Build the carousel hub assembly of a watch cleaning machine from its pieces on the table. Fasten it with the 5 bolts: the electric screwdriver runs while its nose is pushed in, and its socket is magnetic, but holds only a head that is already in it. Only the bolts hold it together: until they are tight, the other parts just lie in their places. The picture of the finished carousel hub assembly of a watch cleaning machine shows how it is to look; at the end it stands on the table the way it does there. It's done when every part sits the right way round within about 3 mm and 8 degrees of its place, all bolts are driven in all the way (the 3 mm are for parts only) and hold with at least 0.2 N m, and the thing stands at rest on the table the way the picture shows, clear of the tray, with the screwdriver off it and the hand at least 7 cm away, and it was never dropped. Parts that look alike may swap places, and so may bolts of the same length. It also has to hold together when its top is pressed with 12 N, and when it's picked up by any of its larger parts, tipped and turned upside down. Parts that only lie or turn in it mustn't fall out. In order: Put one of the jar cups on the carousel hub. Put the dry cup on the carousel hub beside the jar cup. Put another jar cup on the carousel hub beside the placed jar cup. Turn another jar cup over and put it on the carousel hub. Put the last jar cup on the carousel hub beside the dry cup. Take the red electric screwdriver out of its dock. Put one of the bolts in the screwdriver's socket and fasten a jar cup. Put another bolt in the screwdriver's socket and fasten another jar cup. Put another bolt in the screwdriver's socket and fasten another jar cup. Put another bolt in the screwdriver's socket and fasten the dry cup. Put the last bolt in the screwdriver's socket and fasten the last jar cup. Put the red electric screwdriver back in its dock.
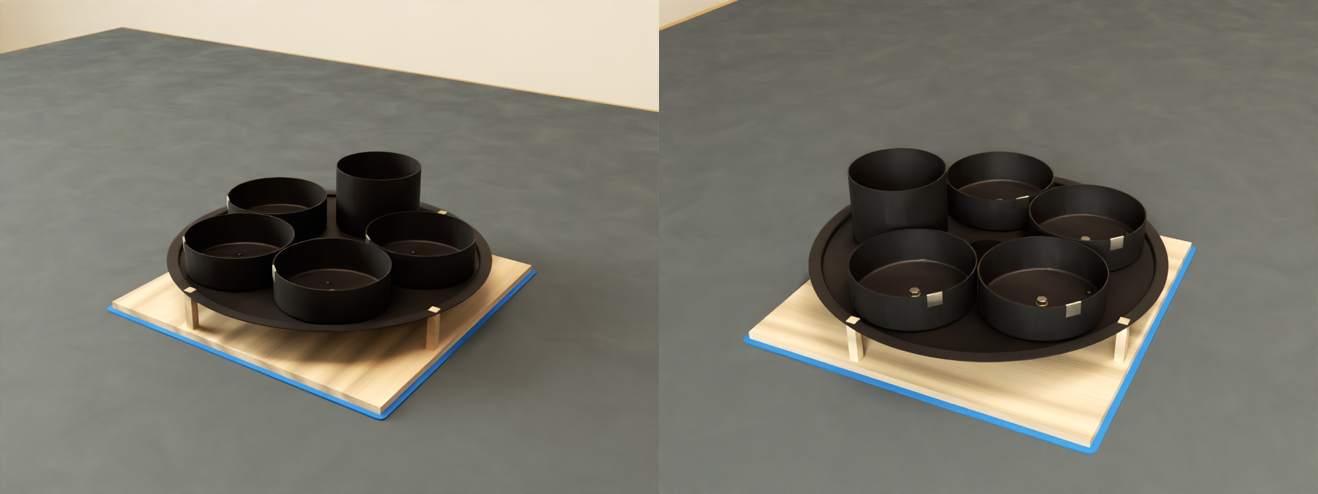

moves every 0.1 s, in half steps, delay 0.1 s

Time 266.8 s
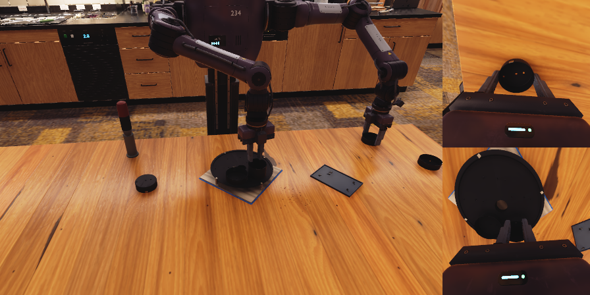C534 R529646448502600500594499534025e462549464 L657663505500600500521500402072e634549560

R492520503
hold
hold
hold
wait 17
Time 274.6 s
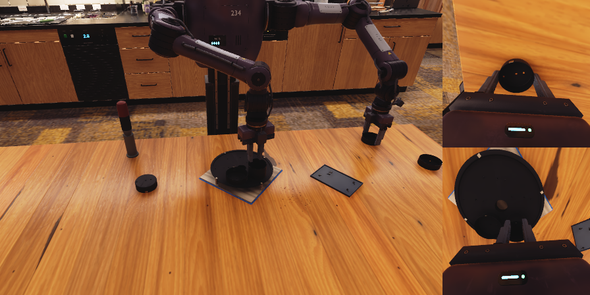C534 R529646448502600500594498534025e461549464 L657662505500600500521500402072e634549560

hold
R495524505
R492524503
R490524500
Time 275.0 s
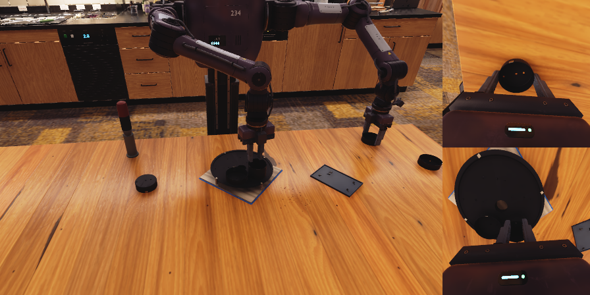C534 R529646448501600500594499534025e462549464 L657662505500600500521500402072e634549560

hold
R490524500
R492524501
R492524503
R495524505
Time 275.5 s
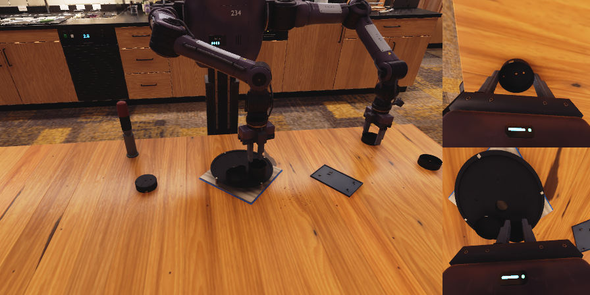C534 R529646448501600500594499534024e462549464 L657662505500600500521500402072e634549560

R494526503
R492526501
hold
hold
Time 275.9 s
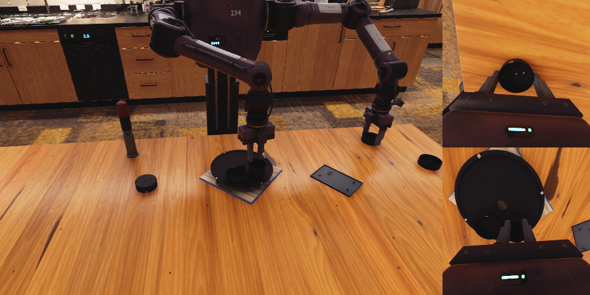C534 R529646448501600500594499534024e462549464 L657662505500600500521500402072e634549560

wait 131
R496524499 L498494500
R501520494 L500486500
R501512494 L500464500
R501502494 L498444500
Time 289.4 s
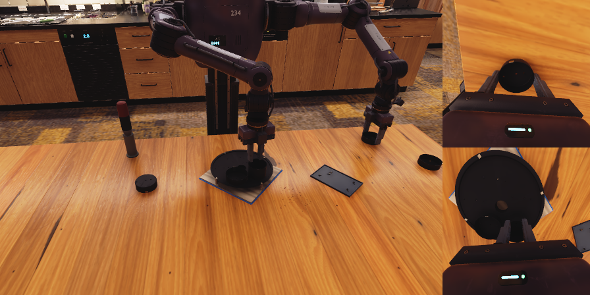C534 R529646448500600500594500534024e463549465 L657661505500600500521500402072e634549561

R499492494 L496430501
R497484496498500498505 L490426500500498500500
R490476501 L469434495500494500500
R480474503500502500511 L446448488500488500500
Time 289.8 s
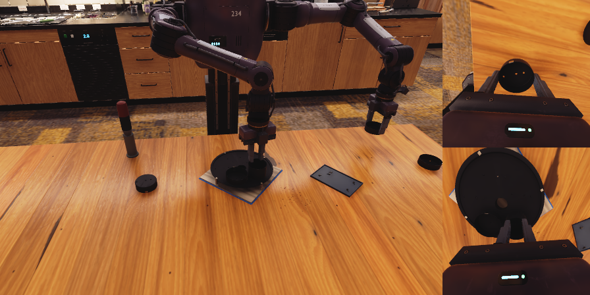C534 R530645447500600500594500534024e462548464 L656647504500600500522500402072e632548568

R457480498500504500500e467482495 L424466479500482500500
R434490492500504500523 L409484473500480500500e504494485
R416496491500506500500 L400494471500480500500
R405500490500508500512 L398496469500478500500
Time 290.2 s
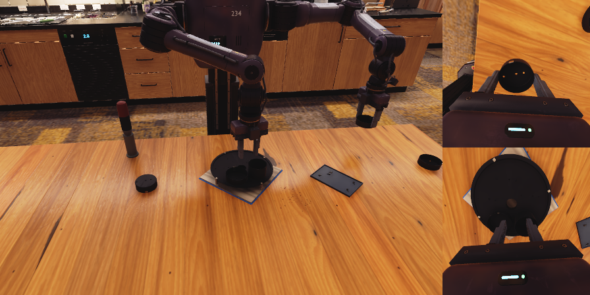C534 R521640446500600500595500532047e454544463 L641639500500600500533500406072e632548569

R402504493500508500500 L400498471500478502500
R404502492500508500512 L404498470500478502500
R404504492500508500500 L406498468500478500500
R401506491500506500512 L404496466500478500500
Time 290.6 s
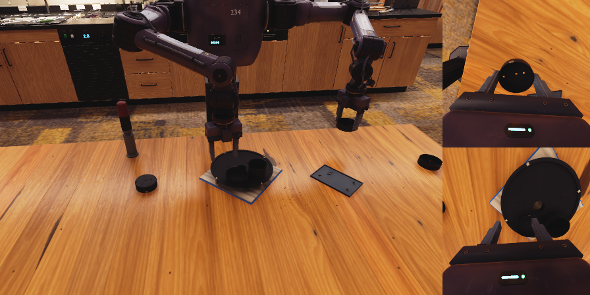C534 R500641443501600500597499526071e434544464 L619639493500600500549500413072e634547561

R399506489500506500500e429492523 L400496469498478500500
R399504489500508500509 L400496469498478500500e500506417
R401504491500508500500e436496530 L402496468500478500500
R400506491502508502500 L402496470500478500500e487514403
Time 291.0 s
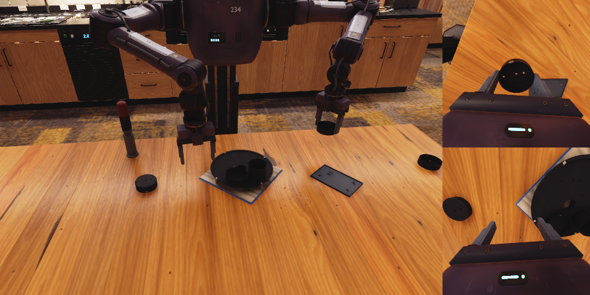C534 R478642441501600499598499521092e416543470 L598638485500600500563500422072e635547544

R401502489500508500500e445494535 L400494467500478502500
R400508493500508500500 L400498469500478502500
R403510490498508500500 L400496465498478500500e457488389
R406526494500506502500 L402500470500478500500e445472389
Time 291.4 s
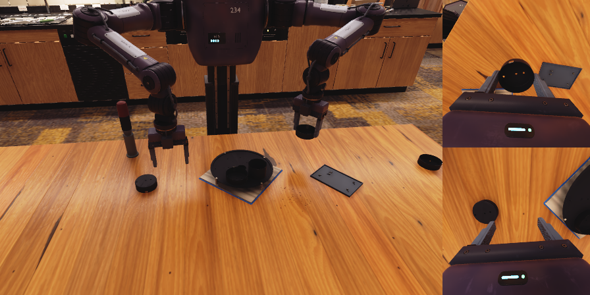C534 R456643438501600500599499515092e402542478 L576637477500600500575501434072e630548522

R418540494500506502500e475516522 L404496468500478500500e433466395
R435552496500506500500 L400500469500478500500e424474402
R457544498e493524507 L400498471498478500500e418480413
R484524498 L402494470498478500500
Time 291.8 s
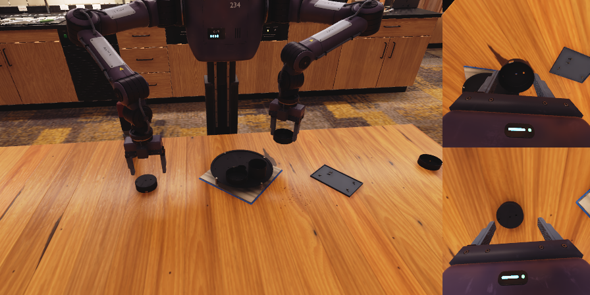C534 R438652437500600501600500510092e396544484 L554638470500600501585500447072e616542498

R497510505 L409492471500478500500e418500438
Re503500495 L407492472500478502500
L404496470498480502500e408486451
Re501508496 L404494470500480500500e402480456
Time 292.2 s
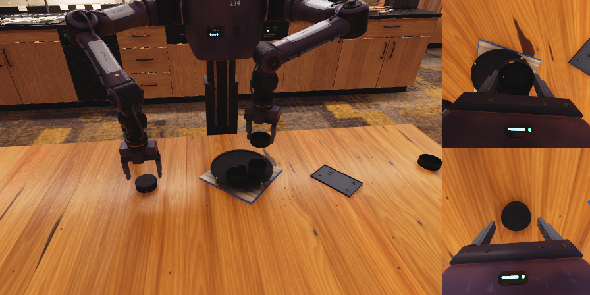C534 R436655436501600500600499510092e395546484 L532636463500600501593500463072e598542483

L404492466498478500500
L407502472498478500500
L419510474498482502500e416514482
Re505502493 L439530483500486502500
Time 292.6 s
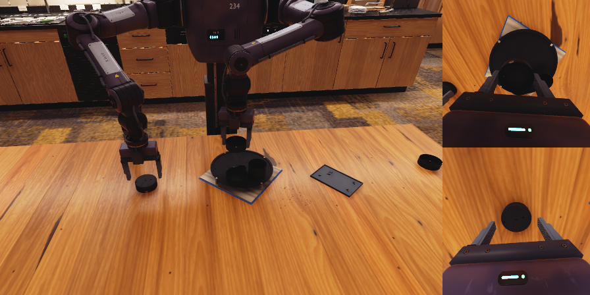C534 R436655436500600500600499510092e395547485 L511636455500600500598500478072e577541475

L464544491498492500500e452530493
Re500508498 L488550500498496500500
L498532500
L502518502
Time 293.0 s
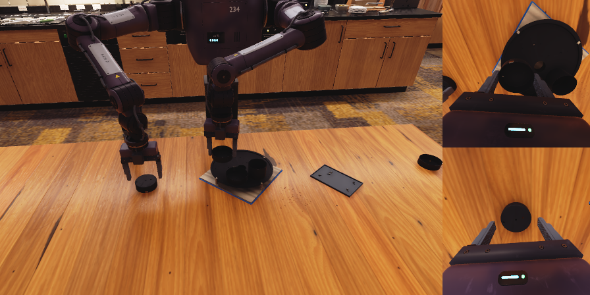C534 R436655436500600500600500510092e395547485 L501645452500600500599500486072e566547473

L502508502
hold
hold
hold
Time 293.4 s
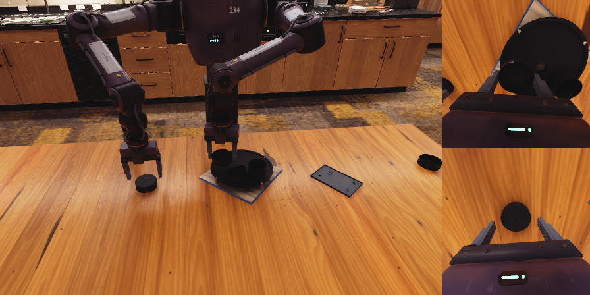C534 R436655436500600500600500510092e395547485 L501648452500600500599500486072e566548473

hold
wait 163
R500500502 L504500501
R500504502 L506500501
R503510504 L508506501
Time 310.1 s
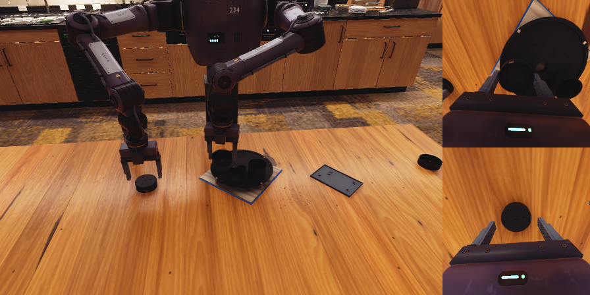C534 R436655436500600500600500510092e395547485 L501648452500600500599500486072e566549473

R501520504 L506516501
R501526504 L504522501
R503528504 L502522502
R503522504498500500460 L502520502
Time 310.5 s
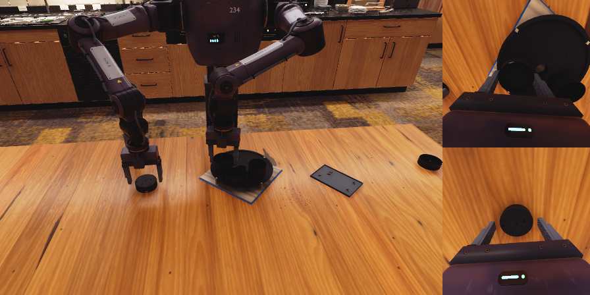C534 R436661436500600500600500510092e396549484 L502652452500600500599500486072e566550473

R503512504498500500460 L502514502
R503506504500500500460 L502510502
L502508502
L502506502
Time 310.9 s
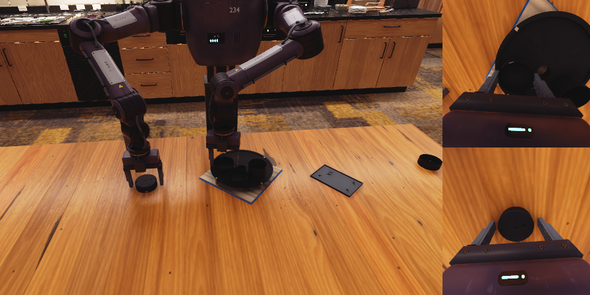C534 R436664437500600500600500510088e397551483 L502655452500600500599500486072e565553474

R500498502500500500460
R500498502500500500490 L502506502
R500498502500500500490
R502498502500500500490
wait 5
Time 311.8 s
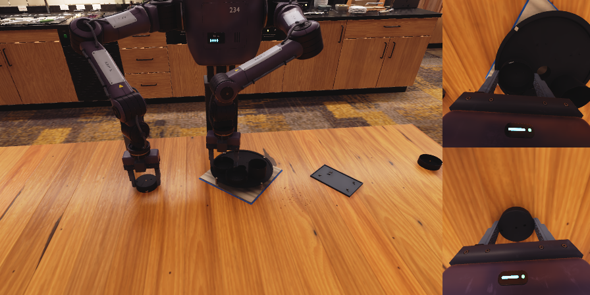C534 R436664437500600500600500510072e397551483 L502655452500600500599500486072e565553474

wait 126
R500496502 L502504502500500500514
R500490500 L502502502500500500510
R502478500 L502500502
R504456501
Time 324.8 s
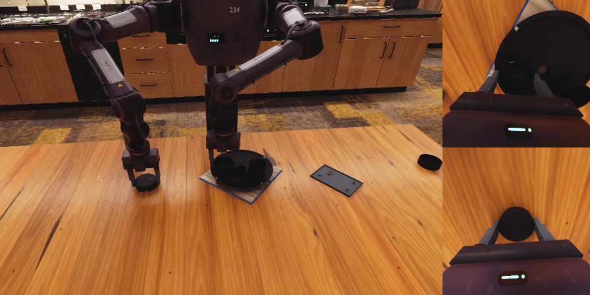C534 R436662437500600500600500510072e396550483 L502655452500600500599500486072e565553474

R509440505499494496500
R523432507500486488500e484470515
R536436513501476480500 L503496504
R549450517498468474500 L503490504
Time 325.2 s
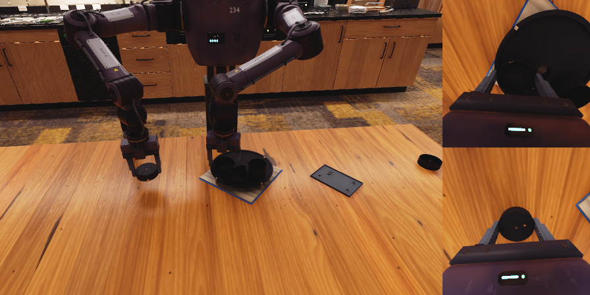C534 R439649437507600500598493517072e393545487 L503656451500600500599500486082e565553474

R556466520497462468500 L502476502
R558474520495460464500 L502456502500500502500
R557474518492460463500 L502438502499500506500e524464500
R560474519488462463500 L503432506498500516500
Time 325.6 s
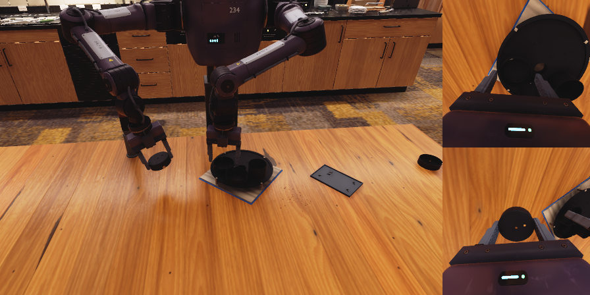C534 R451642441531595503585471545072e388544492 L503648452499600500599501486082e567550473

R560474519486464464500 L505438507498500527506
R562472519484464464500 L509454507497502537500
R559472517480466463500e493504509 L511470506496502543504
R559474517478468463500 L509476509495502547500
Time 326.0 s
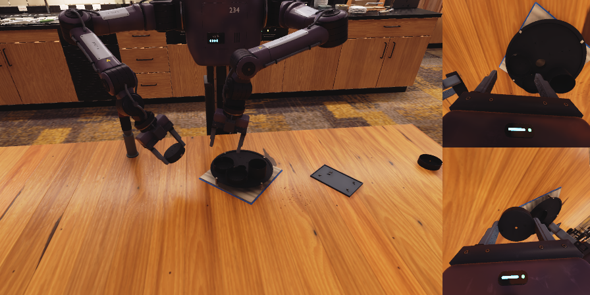C534 R464636445555583505558458570072e385546496 L504637453476597498596523485082e584546477

R555474518476470463500 L507476509495500549506
R555472518474470461500 L509476509495500549500
R557468516472472462500 L509472507495502547500
R557470516472474462500 L510472511495502547504
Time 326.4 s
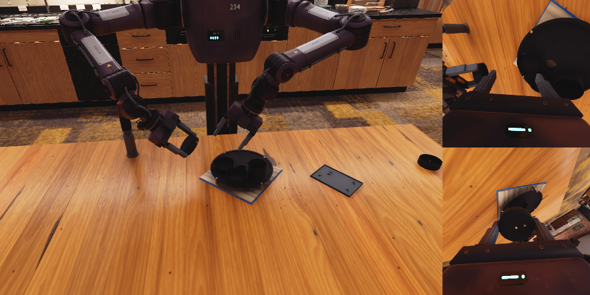C534 R477630448575565507526461588072e384547499 L506631454443582494582555483086e606551490

R555472516470478462500 L512470510495500547504
R555470516468480462500 L514470510495500549500
R555468518468482460500 L515470508495500549500
R555470518466484461500 L515470508495500547500
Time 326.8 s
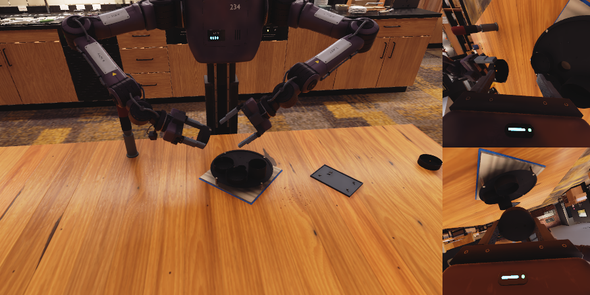C534 R489624451590543508501479598072e384551499 L508624456418556492556580479092e620557505

R553470516464488461500e511526482 L513468506495500547500
R553470514464490461500 L513468506495500549500e515530530
R549468515464492463500 L515470508495502547500
R543470516469496466500 L515470508494502541500
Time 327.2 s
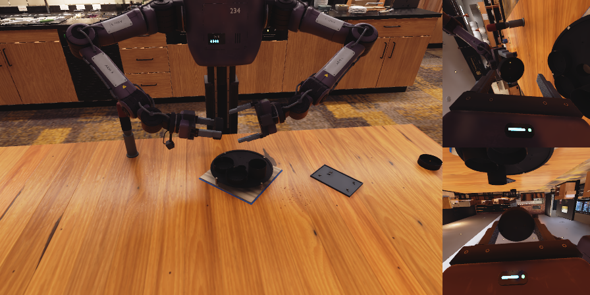C534 R501618455598517509489508599072e386558496 L512617457403523490525594475092e625564516

R532478513475498471500 L514478510495500535500
R522486509483500482500 L507486507498500525500
R511492504493500493500 L503494504500500512500
R503498504497500496500 L500496500
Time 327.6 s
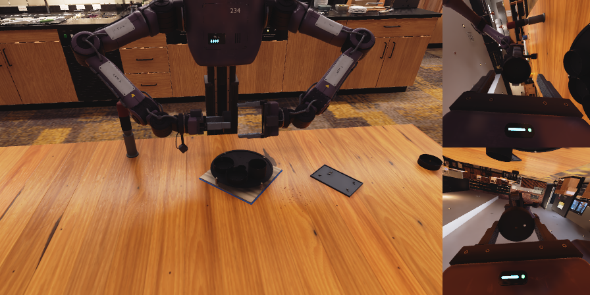C534 R507613457600501509491526596072e390564494 L514613458400501491503596472092e625568519

hold
R498498502500500500500
hold
hold
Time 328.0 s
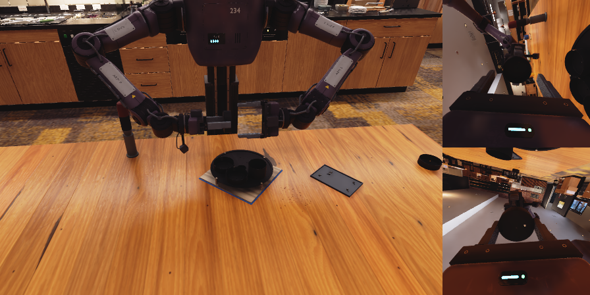C534 R507613457600500509491527596072e390564494 L514613458400500490502596472092e625569519

R500500502
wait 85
L498498502
L494500503
L488500502
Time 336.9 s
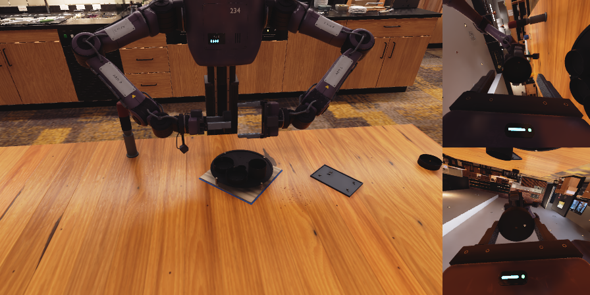C534 R508614457600500509491527596072e390564494 L514613458400500490503596472092e625569519

L478500499
L467498499
L464500499
L470500501500500500460
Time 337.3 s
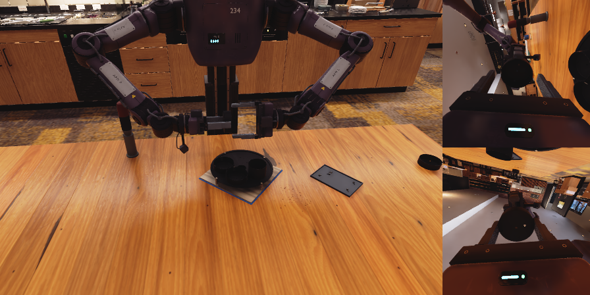C534 R508614457600500509491527596072e390564494 L508613457400500490502596472092e623571517

L482500499500500500460
L492500501500500500460
L498500502
hold
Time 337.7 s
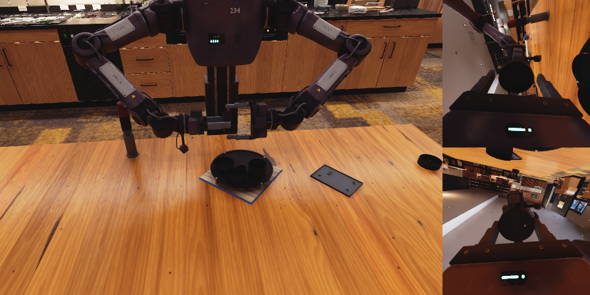C534 R507614457600500509491527596072e390564494 L505614457400500490502596473091e621573515

L500498502500500500460
L500498502500500500490
L500498502500500500490
L500498502500500500490
hold
R500498502500500500520
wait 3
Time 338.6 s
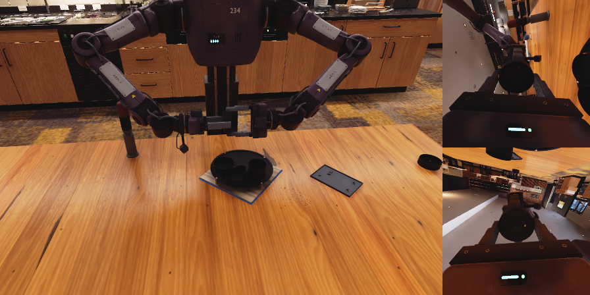C534 R507613457600500509491527596072e390564494 L505614457400500490502596473072e621573515

hold
hold
hold
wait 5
R492498503 L509498503
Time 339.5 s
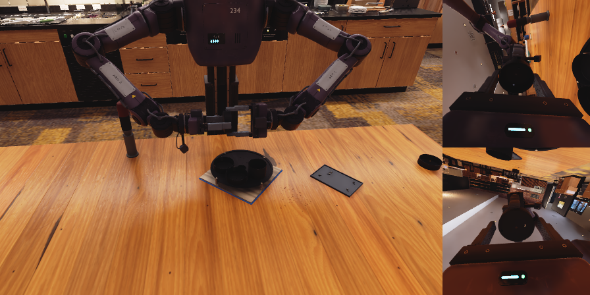C534 R507613457600500509491527596092e390564494 L505614457400500490502596473072e621573515

R474498502 L525498504
R457500498499500504500 L531500505497500496500
R445502498498500510500 L523504507495500491500e509476503
R441506497499500520500 L511510506489502479500
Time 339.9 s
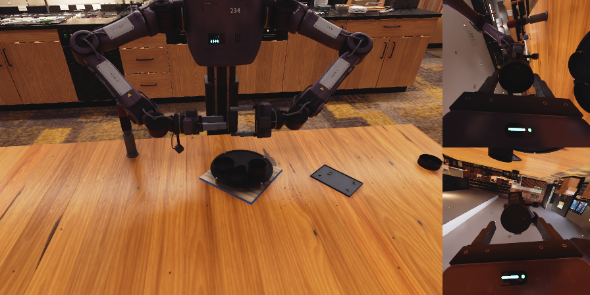C534 R502614456600502509491527596092e387562497 L509614457400501490504596472072e623571517

R442510493497500533500 L501518508481502467500
R442516493496498543500 L500522512476504459500
R441516495495498547500 L500524512475508453500
R437516495495500549500 L500524512474510451500
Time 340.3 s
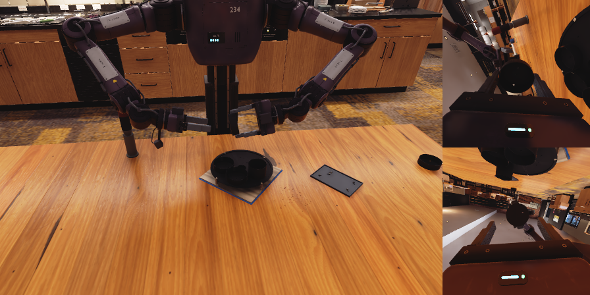C534 R489616454597525509485526595092e382552502 L510617458403522490524588460072e625563516

R434516494495500549500 L500524512476512451500
R434512492495500549500 L502524512479516453500
R434512492496500551500 L504524512479518453500
R434512492496498551500e506470489 L504524512479520453500e472466450
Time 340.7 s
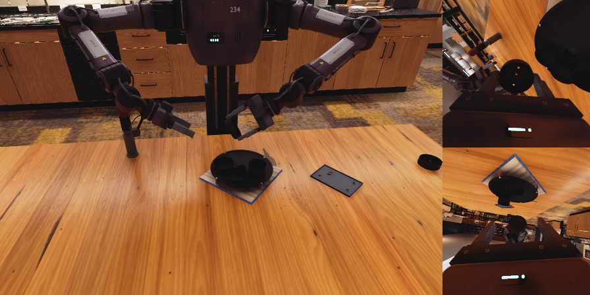C534 R475619453581558507476522595092e379545508 L510623461416554492548566442072e624556511

R432512492496498551500 L504522512481522452500
R432512490496500551500 L506520511485522452500
R432510492496500551500 L506520513487524453500
R432508492496500551500 L506520513489526453500
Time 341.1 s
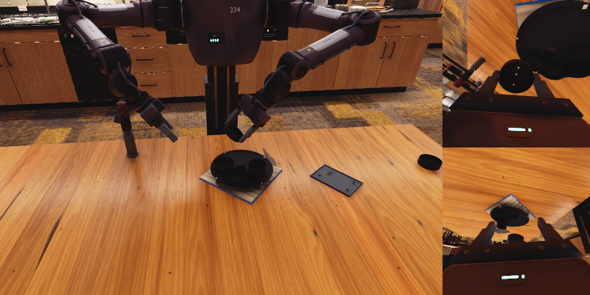C534 R459622451554584505469515594092e380540506 L511629463440580494556537426072e617549499

R434508494496500551500e523470464 L508518513491528453500e419458431
R436506491495500549500 L508518511493530455500
R438502491495498545500 L508518513495530454500
R450502493497500537500 L508522513498528458500
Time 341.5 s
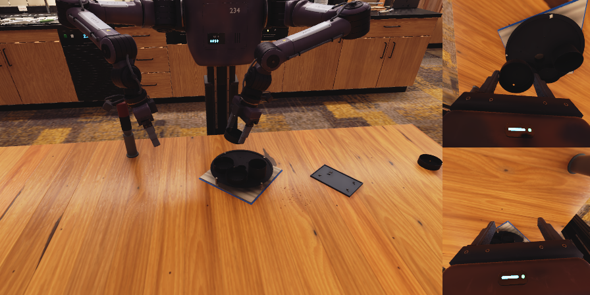C534 R444624448519598502465505594092e383534500 L512633465471596498547512412072e600541485

R471502496497500523500 L508534511499524464500
R488500500498500510500 L505544509500516474500
L505548507500508486500
R503498504500500502500 L503542504
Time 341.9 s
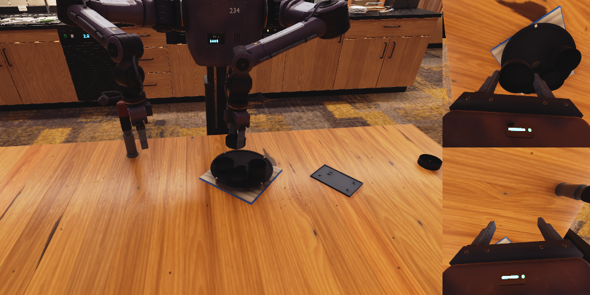C534 R436625447501600500464501593092e386532497 L514641467498600500532500405072e581540476

L502526502500502500500e490510498
R504498501e505494493 L502512502
L500502502e498502498
hold
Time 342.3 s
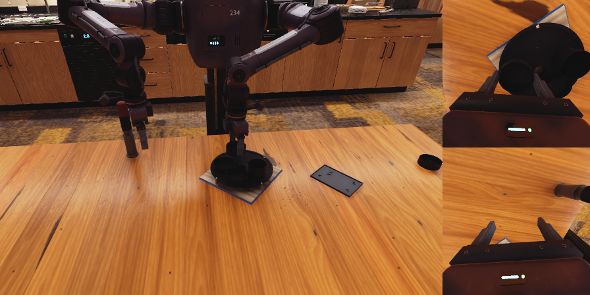C534 R436625447500600500464500593092e387532496 L514648467500600500530500405072e578542475

hold
hold
hold
hold
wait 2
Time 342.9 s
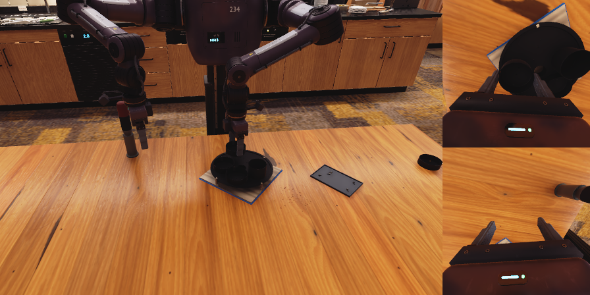C534 R436625447500600500464500593092e387531496 L514648467500600500530500405072e578543475

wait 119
L502500502
L502504502
L504512501502498502500
L504520501
L502522502500500500500
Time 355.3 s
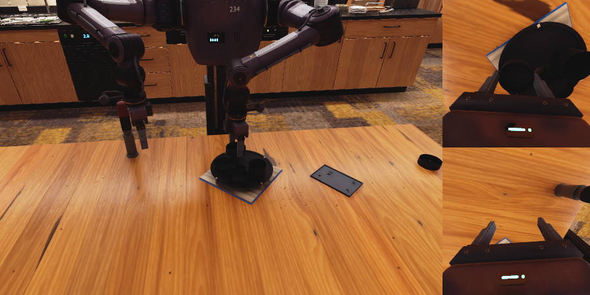C534 R436625447500600500464500593092e387531496 L514650467499600501531501405072e578544475

L500522500
L500518502
L500512502
L502508502
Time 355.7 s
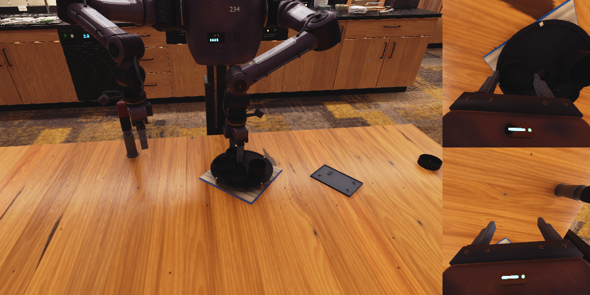C534 R436625447500600500464500593092e387531496 L514655467500600501530501405072e577547475

L502508502
hold
L502510502
hold
hold
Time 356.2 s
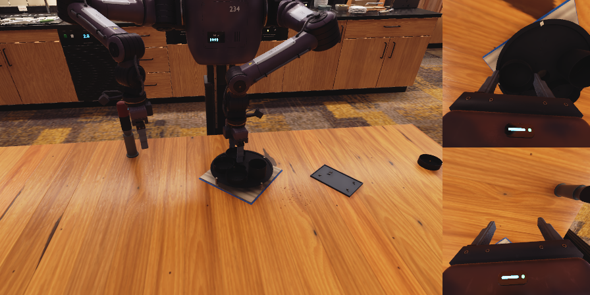C534 R436625447500600500464500593092e387531496 L514655467500600501531501405072e577547475

hold
L502510502
hold
hold
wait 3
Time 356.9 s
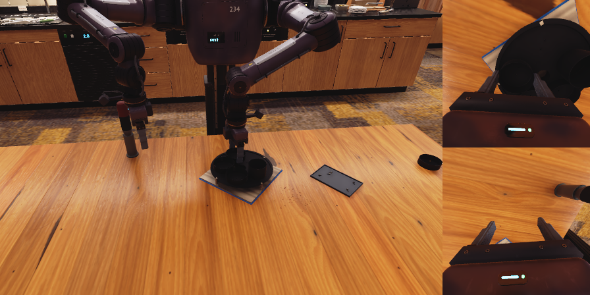C534 R436625447500600500464500593092e387531496 L514655467500600500530500405072e577548475

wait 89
L503506504500500500514
L503504504500500500510
L503502504
hold
hold
hold
L500498502
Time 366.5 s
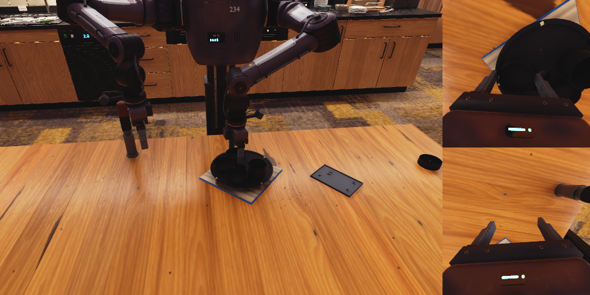C534 R436625447500600500464500593092e387531496 L514656467500600501530501405082e577548475

L500494502
L502488502
L504470501
L503452504
